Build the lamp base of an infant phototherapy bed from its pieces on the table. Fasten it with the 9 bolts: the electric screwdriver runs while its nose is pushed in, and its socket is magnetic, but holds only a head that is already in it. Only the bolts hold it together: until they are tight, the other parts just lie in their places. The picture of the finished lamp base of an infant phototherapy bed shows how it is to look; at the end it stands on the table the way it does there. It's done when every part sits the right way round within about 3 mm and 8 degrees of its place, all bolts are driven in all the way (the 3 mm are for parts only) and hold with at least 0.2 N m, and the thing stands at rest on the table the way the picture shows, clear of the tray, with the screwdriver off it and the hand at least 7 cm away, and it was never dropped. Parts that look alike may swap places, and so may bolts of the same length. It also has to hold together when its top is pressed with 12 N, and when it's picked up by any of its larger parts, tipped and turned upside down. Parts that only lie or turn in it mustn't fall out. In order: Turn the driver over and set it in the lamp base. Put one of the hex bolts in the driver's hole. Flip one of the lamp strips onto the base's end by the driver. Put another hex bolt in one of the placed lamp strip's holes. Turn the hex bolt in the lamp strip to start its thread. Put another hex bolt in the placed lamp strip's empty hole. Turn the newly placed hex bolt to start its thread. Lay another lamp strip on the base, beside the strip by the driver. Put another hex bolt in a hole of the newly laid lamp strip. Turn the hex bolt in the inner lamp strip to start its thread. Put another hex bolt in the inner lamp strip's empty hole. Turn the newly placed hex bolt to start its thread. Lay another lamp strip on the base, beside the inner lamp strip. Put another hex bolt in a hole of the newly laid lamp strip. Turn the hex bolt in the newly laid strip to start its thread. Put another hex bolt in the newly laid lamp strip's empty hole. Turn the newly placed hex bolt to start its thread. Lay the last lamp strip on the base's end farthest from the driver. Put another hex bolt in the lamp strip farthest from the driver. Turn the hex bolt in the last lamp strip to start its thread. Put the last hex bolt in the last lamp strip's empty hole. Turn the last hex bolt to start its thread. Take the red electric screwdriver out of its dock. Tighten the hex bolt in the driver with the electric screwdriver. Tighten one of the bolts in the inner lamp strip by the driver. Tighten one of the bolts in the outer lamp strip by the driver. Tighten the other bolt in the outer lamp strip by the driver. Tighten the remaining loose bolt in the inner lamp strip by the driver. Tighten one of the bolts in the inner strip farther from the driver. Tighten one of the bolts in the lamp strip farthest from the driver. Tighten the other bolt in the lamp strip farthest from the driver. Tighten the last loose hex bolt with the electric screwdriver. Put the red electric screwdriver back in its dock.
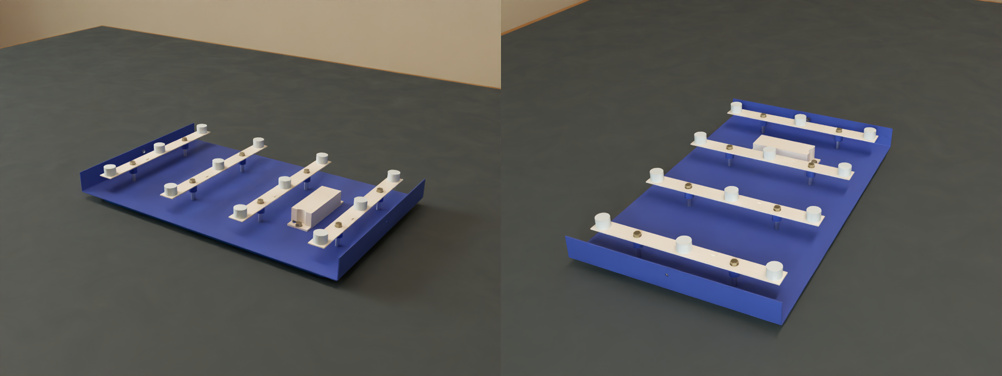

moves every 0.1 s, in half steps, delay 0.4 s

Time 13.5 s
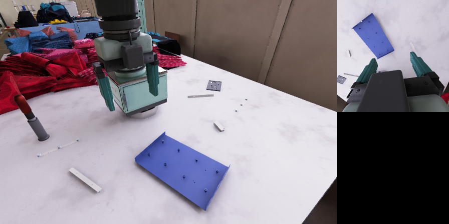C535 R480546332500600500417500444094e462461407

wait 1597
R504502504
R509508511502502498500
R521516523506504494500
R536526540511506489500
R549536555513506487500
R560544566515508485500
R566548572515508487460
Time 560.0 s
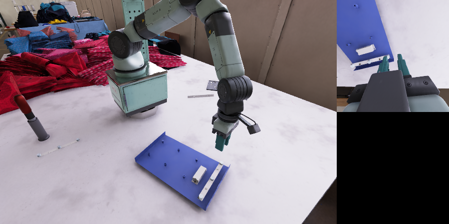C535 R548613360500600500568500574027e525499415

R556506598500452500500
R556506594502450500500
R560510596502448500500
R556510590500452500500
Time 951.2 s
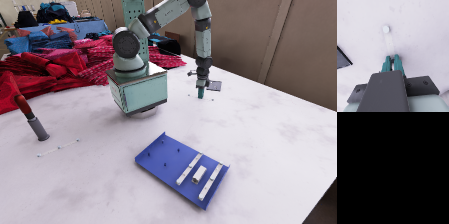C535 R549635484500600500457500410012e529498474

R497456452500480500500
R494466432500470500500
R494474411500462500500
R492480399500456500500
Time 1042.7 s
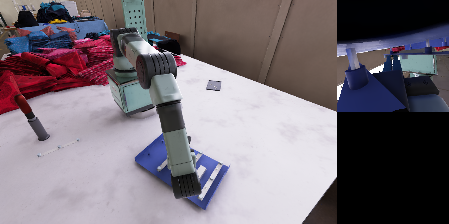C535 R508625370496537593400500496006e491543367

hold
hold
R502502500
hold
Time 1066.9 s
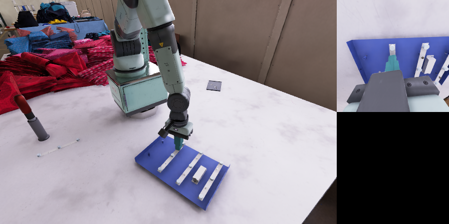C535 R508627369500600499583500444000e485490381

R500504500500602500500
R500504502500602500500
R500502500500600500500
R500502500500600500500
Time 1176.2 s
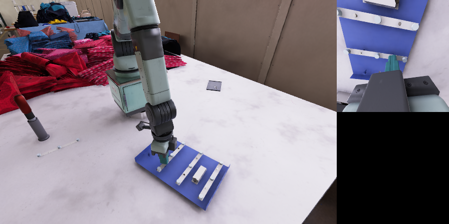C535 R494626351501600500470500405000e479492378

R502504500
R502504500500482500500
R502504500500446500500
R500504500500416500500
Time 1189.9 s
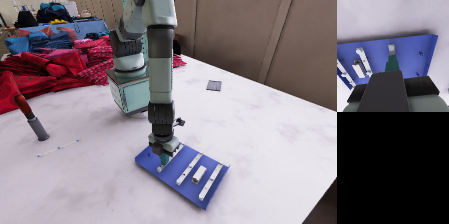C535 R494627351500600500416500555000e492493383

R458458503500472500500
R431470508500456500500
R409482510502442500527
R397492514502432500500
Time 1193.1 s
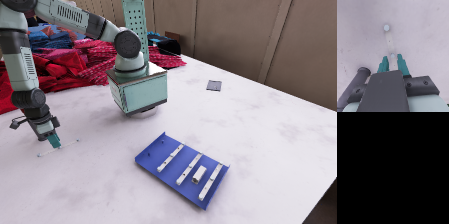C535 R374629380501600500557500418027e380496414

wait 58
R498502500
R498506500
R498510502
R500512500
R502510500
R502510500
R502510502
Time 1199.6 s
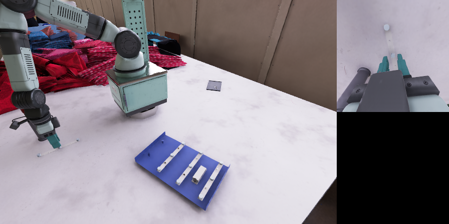C535 R374630381501600500557500418027e380497413

R500510500
R500508500
R500510500
R502510500
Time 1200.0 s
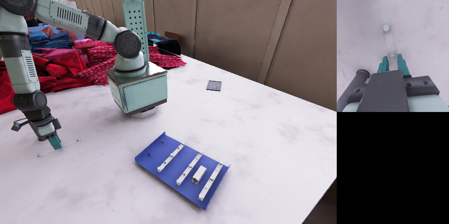C535 R374633381501600500557500418027e380499412

R502510500
hold
R500504500
hold
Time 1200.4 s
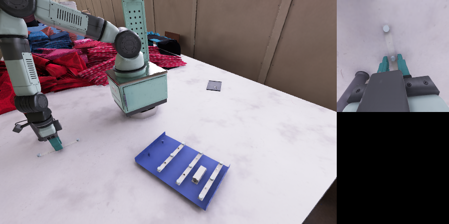C535 R374634381501600500557500418027e379500411

hold
hold
hold
hold
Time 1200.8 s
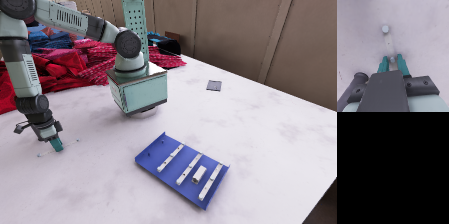C535 R374635381501600500557500418027e379501410

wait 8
R500500500500500500494
hold
R500500500500500500494
R500500500500500500494
R500500500500500500494
R500500500500500500494
hold
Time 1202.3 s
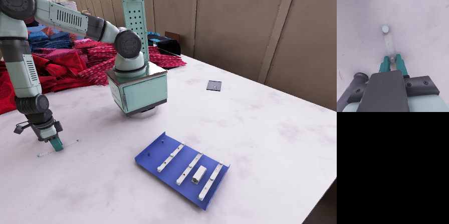C535 R374635381501600500557500418017e379501410

hold
R500500500500500500496
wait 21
R500500500500500500492
R500498500
R500494500
R500482500
R500468500
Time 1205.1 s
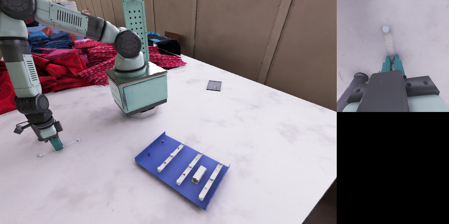C535 R374635381501600500557500418012e379501410

R508458497500506500500
R521452491500516500500
R539456484500532500500
R558462476500546500500
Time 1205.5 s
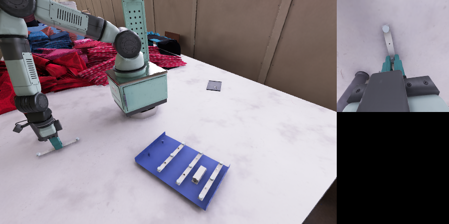C535 R374632381500600500557500418012e380498412

R574472473502558500500
R586478471502566500500
R588484471500568500500
R590486472500570500500
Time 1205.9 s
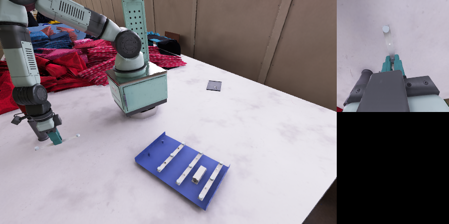C535 R380624378500600500543500410012e384492412

R590490474500570500500
R592492478500570500500
R593492482500570500500
R593492484500570500500
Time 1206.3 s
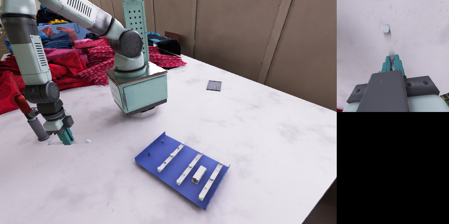C535 R397620373500600500498500400012e399484400

R593492488500570500500
R595494490500570500500
R599498494500570500500
R594502498500568500500
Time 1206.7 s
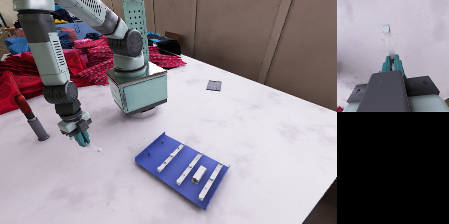C535 R416618368500600500450500413012e417481390

R596504500500570500500
R596506502500572500500
R596506506500570498500
R596508506500568498500
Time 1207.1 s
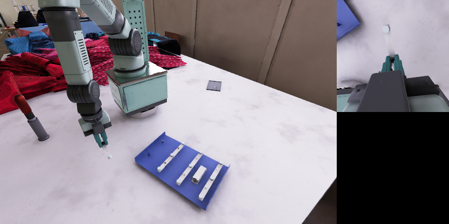C535 R436617367500600500415500447012e436479385

R598510510500568500500
R599510514500568500500
R593512518500566500500
R585514517500560500500
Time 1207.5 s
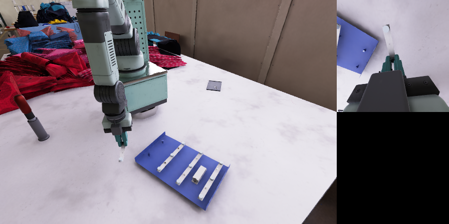C535 R456618368500600500400500496012e454479382

R571520516500550500500
R549526513500534498500
R530526506498520498500
R512520501
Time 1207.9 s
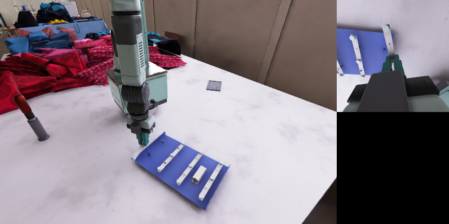C535 R475621371499600500409500542012e472481384

R504512500
hold
hold
hold
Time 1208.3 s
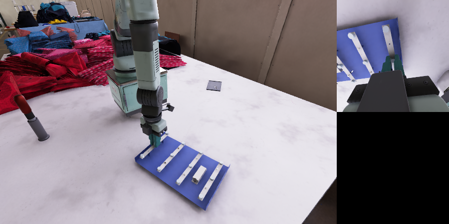C535 R484625373500600499421500561012e481485383

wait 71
R498502500498500500500
R498504500496500498500
R500506500
R500504500
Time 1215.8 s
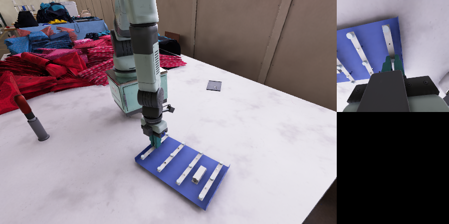C535 R485627373500600499421501561012e481487382

R500504500
R500504500
R500504498
hold
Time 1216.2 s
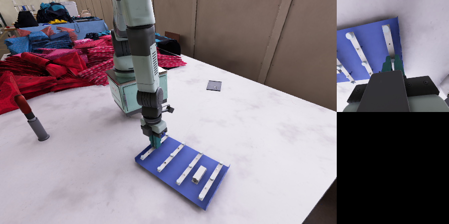C535 R484627373501600498421502561012e478487380

R498502500
hold
R500500500
hold
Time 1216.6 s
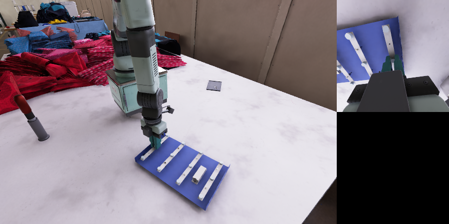C535 R484628373501600498421502561012e478488380

hold
hold
hold
hold
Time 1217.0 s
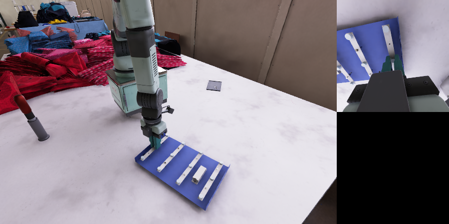C535 R484628373501600497421502561012e477488380

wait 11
R500500500500500500514
R498500500500500500506
hold
R500500500
hold
hold
hold
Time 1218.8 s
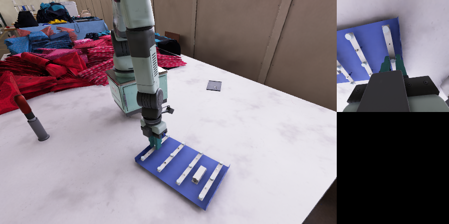C535 R484628373501600497421502561021e478488380

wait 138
R500498500
R500492500
R500480500
R500470500
R510462503500496500500
R523456509500492500506
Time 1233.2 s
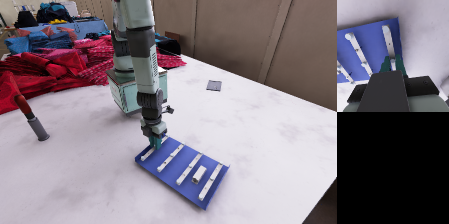C535 R484628373501600498421502561018e478488380

R545460519500488500500
R562468526500482500500
R580474531500476500500
R588478532500472500500
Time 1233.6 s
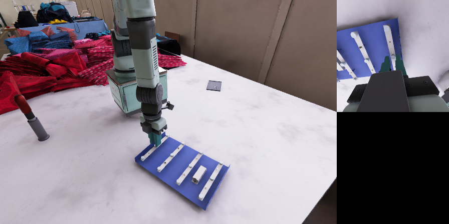C535 R485622373501600497420503560018e479483385

R596478534500470500500
R594478534500472500500
R592478532500472500500
R594482534500470500500
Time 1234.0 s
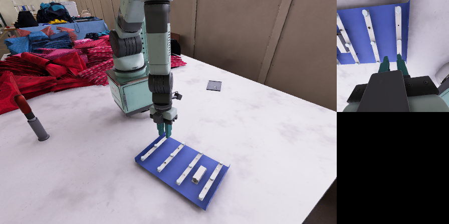C535 R497615378502600497414503550024e490477397

R594484536500472500500
R592484536500472500500
R584484531500474500500
R575486525500476500500
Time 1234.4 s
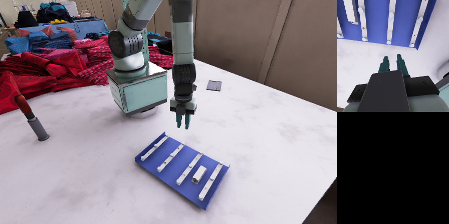C535 R516611385502600498405503531024e504475412

R553492517500484500500
R535496510500490500500
R520498507
R508498502
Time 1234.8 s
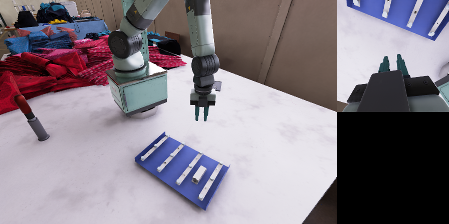C535 R535607392502600498401502511024e512476425

hold
hold
hold
hold
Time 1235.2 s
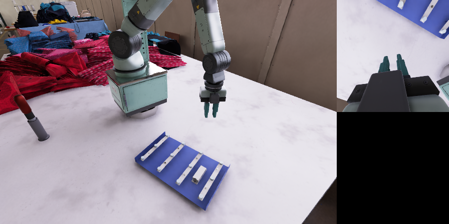C535 R543606395502600498400502503024e515478429

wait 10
R508500502500500498500
R524502507498502494500
R545506515499504488500
R568506526499508484500e515510513
R588506536499510478500
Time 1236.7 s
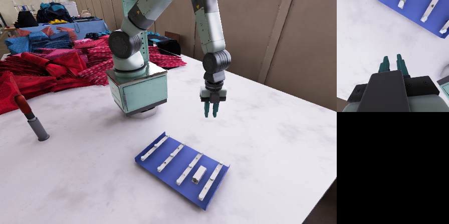C535 R543606395502600498400502503024e515478429

R605506547498514474500e520516525
R613504555500518472500
R622502568500520470500e524520532
R623498576502524468500e524520532
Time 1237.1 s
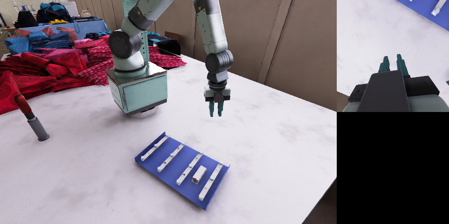C535 R551607398509600498401509506024e516479430

R624498592506530468500
R614496599508534470500
R605498611510538473500
R591500620513542477500e523528542
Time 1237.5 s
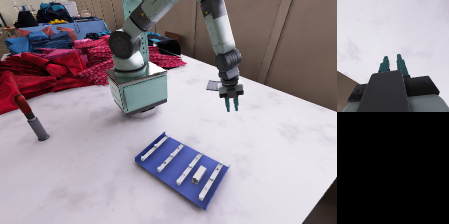C535 R574607409527596495406528518024e521482435

R568504625517542485500e522528537
R544508627518544493500
R526512636520544499500
R505520639522544503500e517530555
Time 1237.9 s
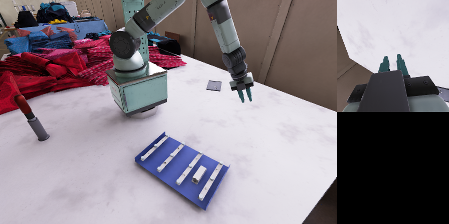C535 R597607429545589491420544540024e526488444

R485524639523540511500e512528559
R469524638523538517500
R456522633523534521500e507524547
R446520629521530523500
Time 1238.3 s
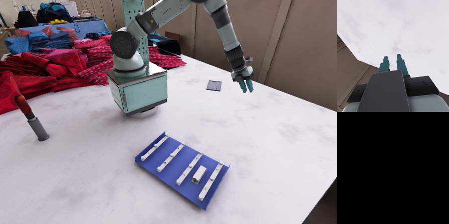C535 R607609455547587488439542567024e530494452

R442516619518526525500e504520538
R441512607516522525500
R446510591515516523500e500514528
R453506573513512519500
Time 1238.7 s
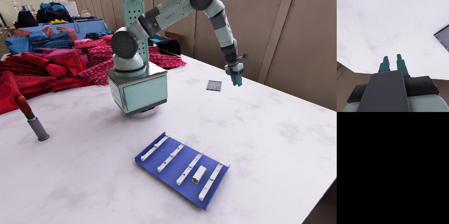C535 R602614483534594491457524587024e533499462

R464504556511508515500
R478500537507506510500
R489500515
hold
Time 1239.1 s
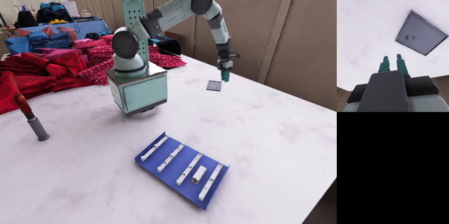C535 R590616505517599498469507595024e533503470

hold
hold
hold
hold
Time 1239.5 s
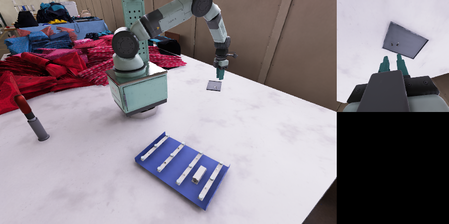C535 R585617514509600503474500596024e533505471

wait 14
R500504500
R500514500
R500528500
R500540498e512530499
R500546498
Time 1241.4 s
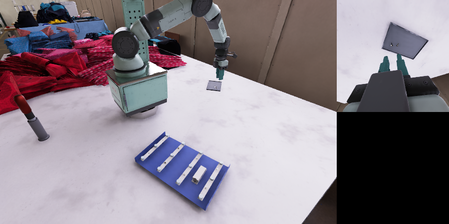C535 R585617513509600503473500596024e534505471

R500548500
R500540502
R500524502
R500510500
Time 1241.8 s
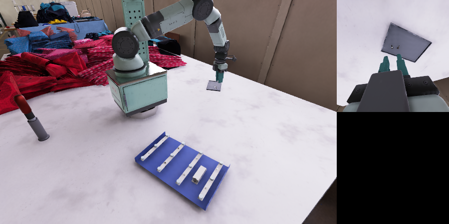C535 R585623513509600503473500596024e535508471

hold
hold
hold
hold
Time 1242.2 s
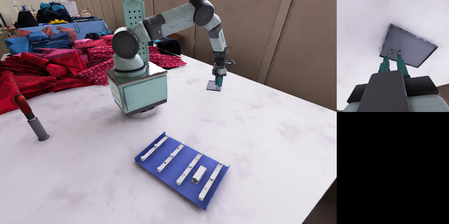C535 R585630513509600503474500596024e537514472

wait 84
R500500500500500500492
R500504500
R500508500
R500510502500500500494
R502510502
R502510502
R500510500
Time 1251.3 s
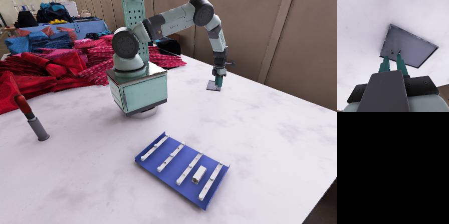C535 R585630513509600503473500596016e537515472

R500510500
R500510500
R500506500
hold
